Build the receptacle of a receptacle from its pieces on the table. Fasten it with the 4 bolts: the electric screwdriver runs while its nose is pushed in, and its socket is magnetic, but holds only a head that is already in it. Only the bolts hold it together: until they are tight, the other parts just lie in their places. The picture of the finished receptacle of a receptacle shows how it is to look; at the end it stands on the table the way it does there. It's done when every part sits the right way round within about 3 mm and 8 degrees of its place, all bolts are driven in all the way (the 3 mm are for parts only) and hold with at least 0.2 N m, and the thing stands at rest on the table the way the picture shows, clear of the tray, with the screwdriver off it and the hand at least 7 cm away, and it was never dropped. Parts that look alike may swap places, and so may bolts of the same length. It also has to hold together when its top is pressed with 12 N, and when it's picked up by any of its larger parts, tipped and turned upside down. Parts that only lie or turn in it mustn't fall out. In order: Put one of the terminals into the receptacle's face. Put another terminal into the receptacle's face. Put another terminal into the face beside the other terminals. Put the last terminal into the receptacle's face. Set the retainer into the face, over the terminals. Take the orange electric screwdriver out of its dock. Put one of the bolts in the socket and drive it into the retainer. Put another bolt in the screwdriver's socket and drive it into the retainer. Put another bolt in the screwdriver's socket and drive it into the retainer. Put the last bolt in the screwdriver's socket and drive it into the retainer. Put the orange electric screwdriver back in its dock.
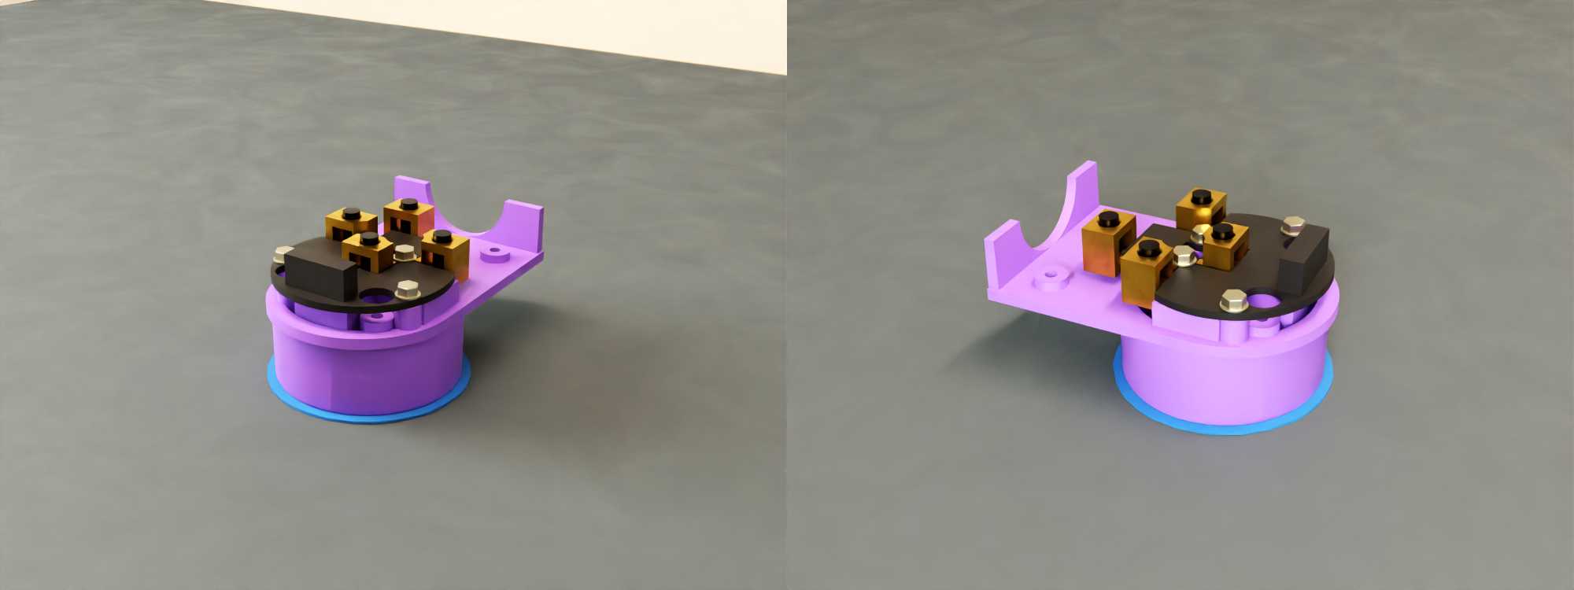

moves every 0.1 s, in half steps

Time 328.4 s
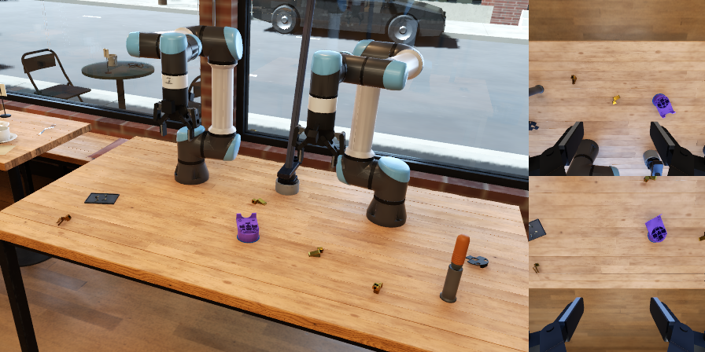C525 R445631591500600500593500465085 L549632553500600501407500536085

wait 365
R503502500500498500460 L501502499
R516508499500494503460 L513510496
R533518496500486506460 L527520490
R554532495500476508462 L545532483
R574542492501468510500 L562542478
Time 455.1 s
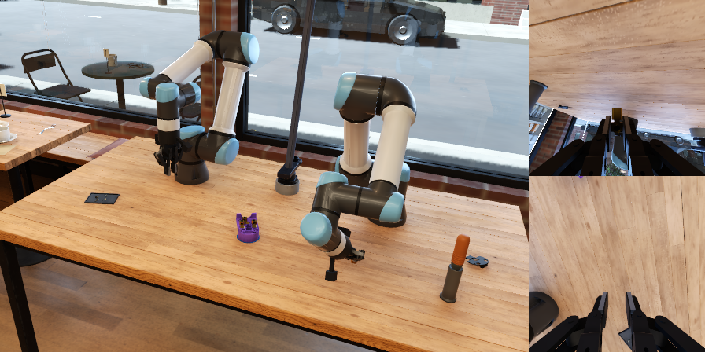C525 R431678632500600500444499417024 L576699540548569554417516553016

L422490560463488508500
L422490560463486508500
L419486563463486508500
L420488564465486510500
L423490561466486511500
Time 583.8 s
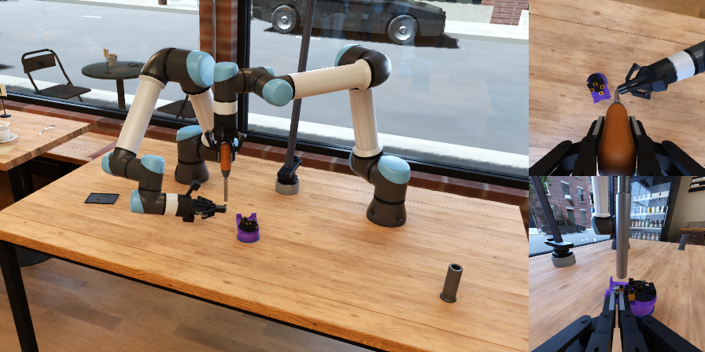C525 R479702608595520525526500403002 L481653607501600501402501519035

hold
hold
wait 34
L499502501
L499508504
L499514507
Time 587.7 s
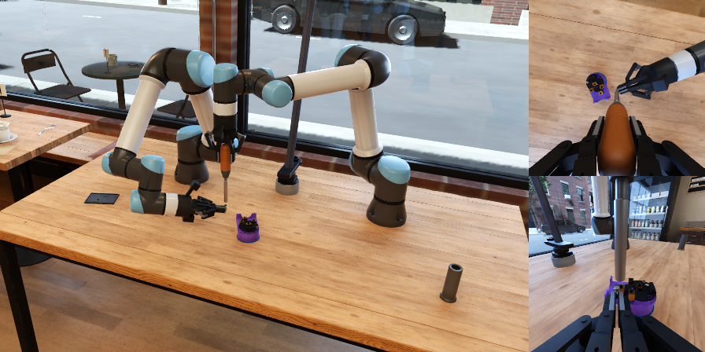C525 R478702608595520525526500403002 L481655608501600501402501519035

L500512506
L499510504
L500506503
L501506501
L500504500
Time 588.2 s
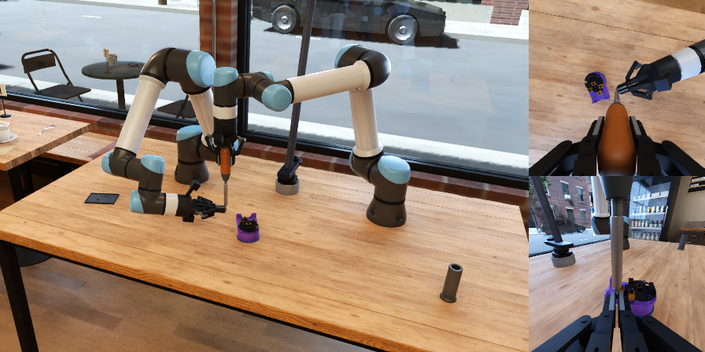C525 R478702608595520525526500403002 L481658608501600501402501519035

L499506499
L500508500
L500512500
L500512500
R500496500 L500512500
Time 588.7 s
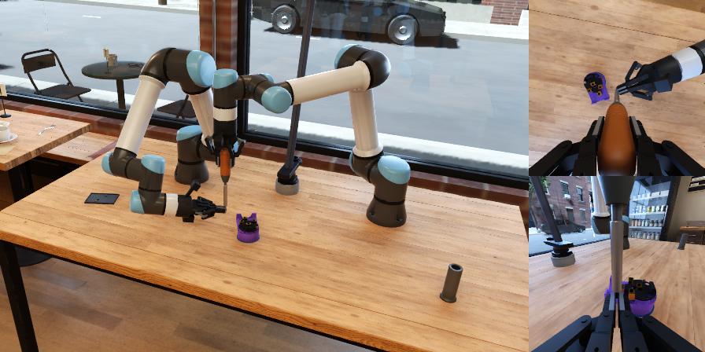C525 R478703608595521525526500403002 L481659608500600501402500519035

hold
L501504501
L501498501
L503496500
hold
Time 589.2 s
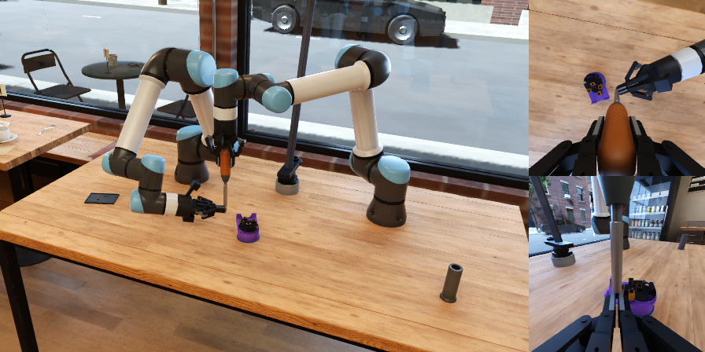C525 R479702608595520525526500403002 L481659608500600501402500519035

hold
hold
hold
hold
hold
L500500500
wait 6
L500502500
L500504500
L500508500
L501510501
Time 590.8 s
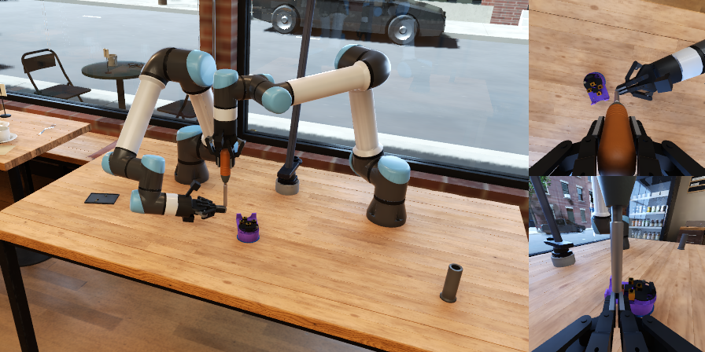C525 R479703608595521525526500403002 L481659608500600501402500519035

L501510501
hold
L500504500
L500498500
L500496500
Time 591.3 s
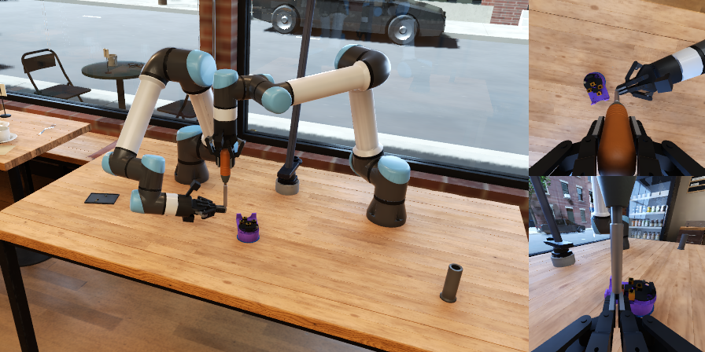C525 R479702608595521525526500403003 L481659608500600501402500519035

hold
hold
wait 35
R500500500500500500514
R500500500500500500507
hold
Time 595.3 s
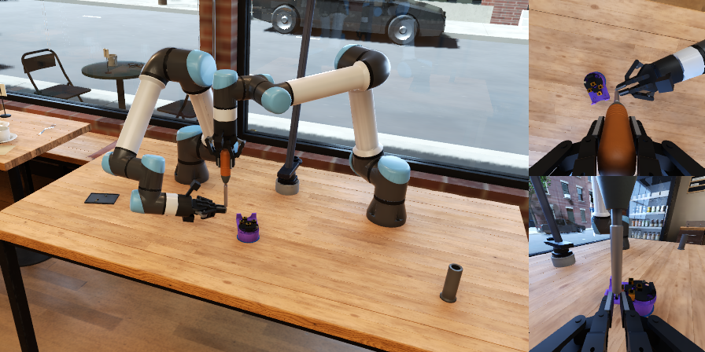C525 R479702608595521525526500403013 L481659609501600501402501519035

hold
L500488500
L500472500
L509464497
L526470495
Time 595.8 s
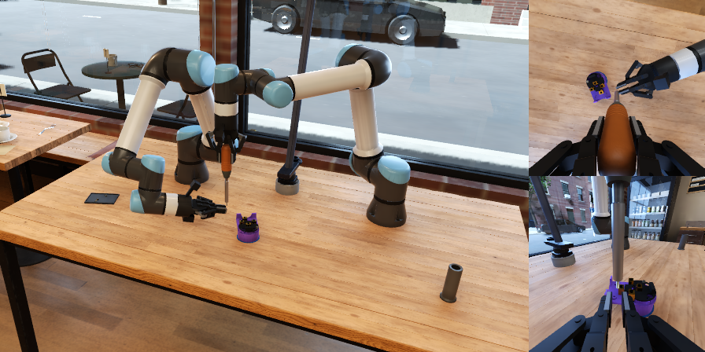C525 R479702608595520525526500403013 L483654608501600501402501519035

R492498497 L545480489
R476496496 L571496484
R453494498496498501500 L582510481
R431492504490498507500 L574522484
R415494513484496515504 L554538489
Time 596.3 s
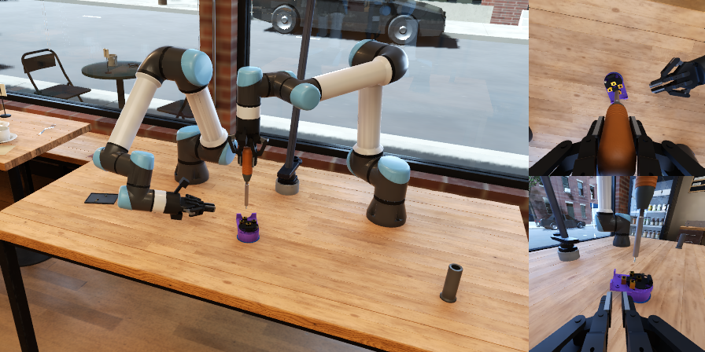C525 R466701608594525524526496404014 L501657604500600501402500519035

R408498529477494522500 L528554495
R408502537471492525496 L507556499
R406504541471490528500 L501544499
R405504543473488529500 L500526500
R406504541473486529500 L500510500
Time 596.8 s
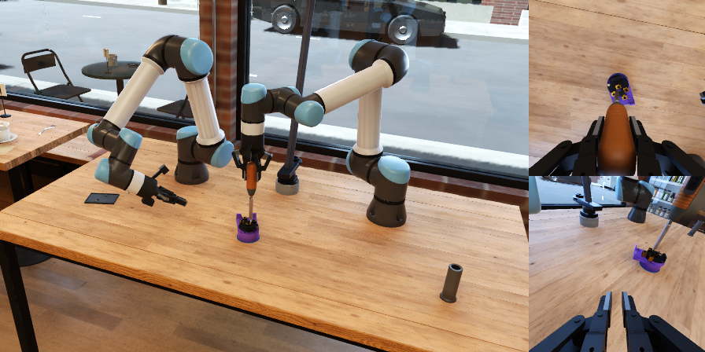C525 R440702619583552521536479409014 L503668604501600501402501519035

R406504541474486528500
R406502541474484528500
R406502541476482529500
R402502543477482531500
R406504541478482529500
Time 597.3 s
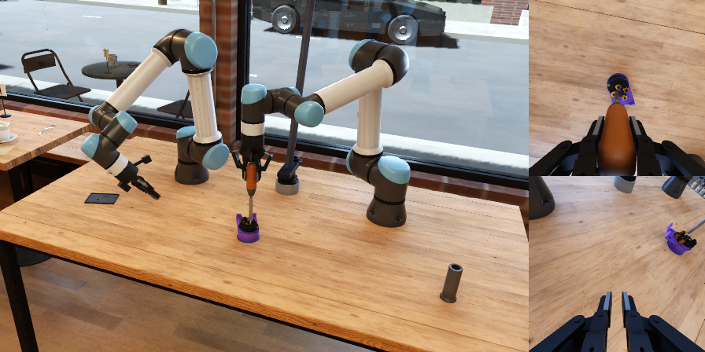C525 R414702630564575516555471422014 L503668604501600501402500519035

R403504541478480529500
R403504541480480531500
R403502541481480532500
R405502540483478531500
R403502541486478531500
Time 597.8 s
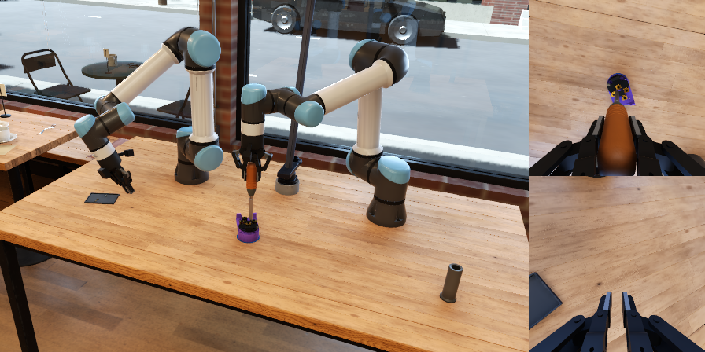C525 R390703640541590510573474437014 L503668604501600501402500519035

R402502543486478534500
R405504543487478532500
R403504541487478532500
R405506540488476534500
R416516535491478531500
